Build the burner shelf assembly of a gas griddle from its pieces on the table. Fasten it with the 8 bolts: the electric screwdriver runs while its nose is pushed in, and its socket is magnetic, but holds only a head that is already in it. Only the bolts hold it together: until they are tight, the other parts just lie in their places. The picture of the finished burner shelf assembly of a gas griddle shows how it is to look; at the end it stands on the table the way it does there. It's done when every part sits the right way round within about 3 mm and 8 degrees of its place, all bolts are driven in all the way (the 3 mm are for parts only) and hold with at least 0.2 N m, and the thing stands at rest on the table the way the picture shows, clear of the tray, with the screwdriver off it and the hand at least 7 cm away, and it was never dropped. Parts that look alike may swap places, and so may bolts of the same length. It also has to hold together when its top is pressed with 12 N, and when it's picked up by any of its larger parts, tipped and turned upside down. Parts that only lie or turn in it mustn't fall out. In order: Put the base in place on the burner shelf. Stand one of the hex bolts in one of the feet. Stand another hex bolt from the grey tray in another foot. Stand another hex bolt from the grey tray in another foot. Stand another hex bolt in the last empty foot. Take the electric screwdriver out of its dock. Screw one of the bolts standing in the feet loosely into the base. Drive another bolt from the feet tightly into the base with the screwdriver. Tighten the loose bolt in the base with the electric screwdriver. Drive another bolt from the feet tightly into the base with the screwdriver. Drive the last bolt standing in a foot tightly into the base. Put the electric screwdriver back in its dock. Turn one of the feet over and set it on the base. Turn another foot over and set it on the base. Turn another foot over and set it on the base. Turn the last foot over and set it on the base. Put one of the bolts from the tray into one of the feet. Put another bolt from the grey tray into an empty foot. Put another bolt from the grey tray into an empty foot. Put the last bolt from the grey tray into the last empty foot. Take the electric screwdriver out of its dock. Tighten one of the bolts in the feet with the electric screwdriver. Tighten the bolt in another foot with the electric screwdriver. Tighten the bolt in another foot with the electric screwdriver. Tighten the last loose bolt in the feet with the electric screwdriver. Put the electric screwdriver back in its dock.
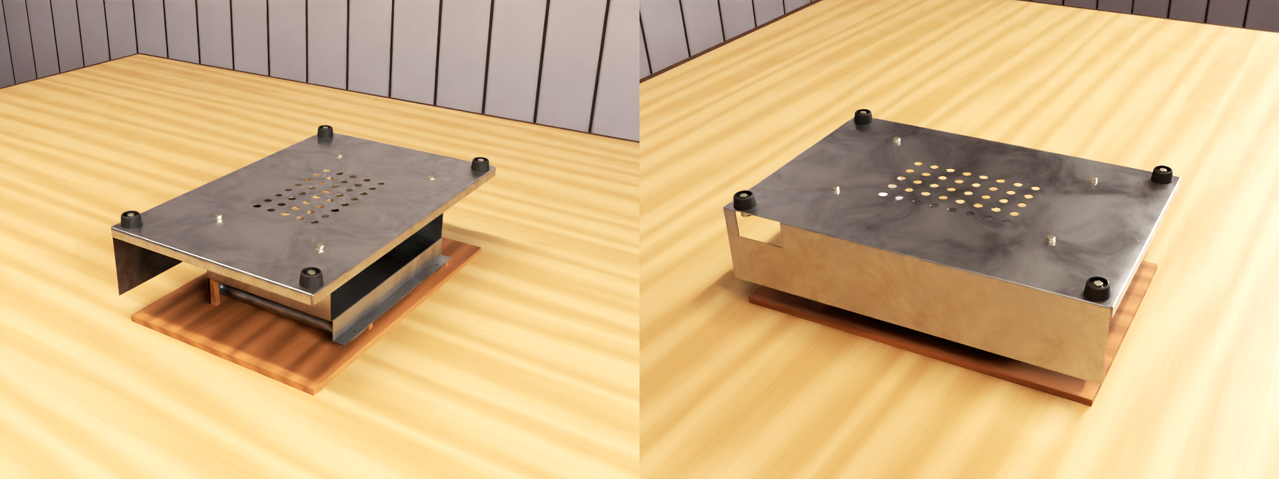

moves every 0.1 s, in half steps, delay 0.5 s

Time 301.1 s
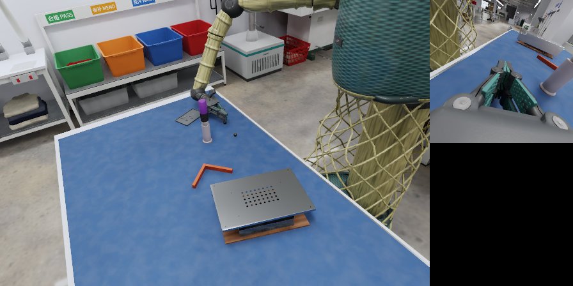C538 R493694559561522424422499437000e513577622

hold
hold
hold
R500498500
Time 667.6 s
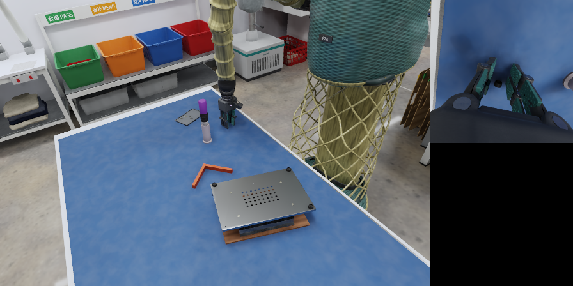C538 R497701553496600504421500438032e505532508

hold
hold
hold
hold
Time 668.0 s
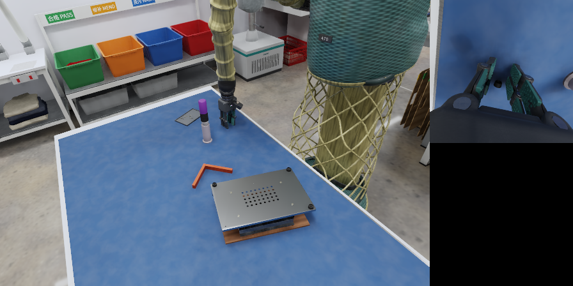C538 R497701553496600504421500438032e505532507

hold
hold
hold
hold
hold
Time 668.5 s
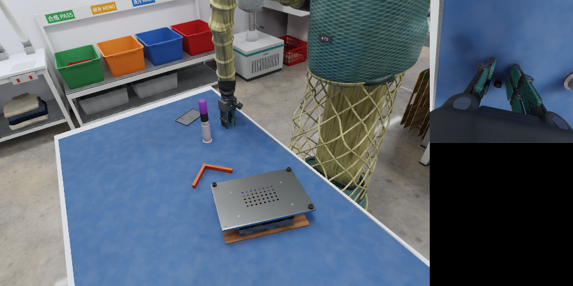C538 R497701553496600504421500438032e505532507

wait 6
R498500502
R498500502500500500468
hold
hold
R500500500
hold
hold
hold
hold
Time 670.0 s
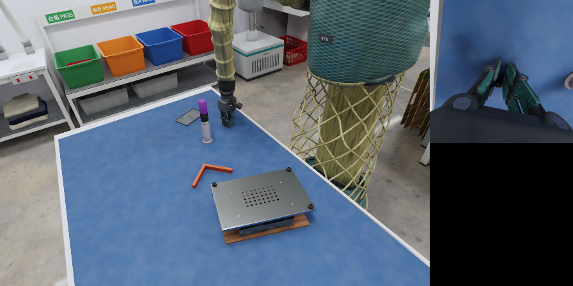C538 R497701553496600504421500438015e505532508

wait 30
R500490500
R500468500
R500450500
R500440500
R502450500
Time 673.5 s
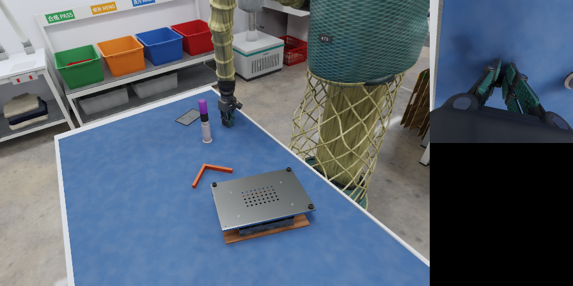C538 R497701553496600504421500438015e505532507

hold
R500496500
hold
hold
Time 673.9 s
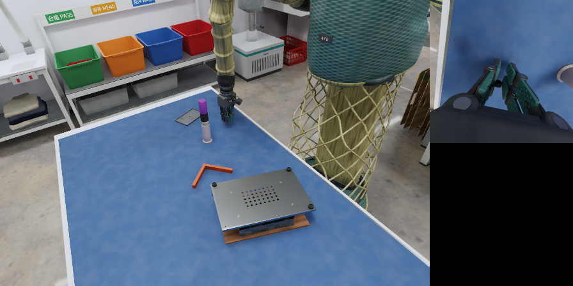C538 R497692553496600504421499438015e507522511

hold
hold
R502500498500498500500 B500500505
R502500484500496500500e504496500 B500500518
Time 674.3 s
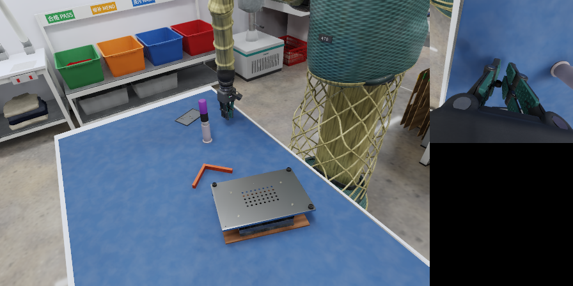C538 R497689553496600504422500438015e507518512

R504498461500492500500 B500500535
R508498441502488500500 B500500550
R514500436502488500500 B500500559
R513500450500490500500 B500500561
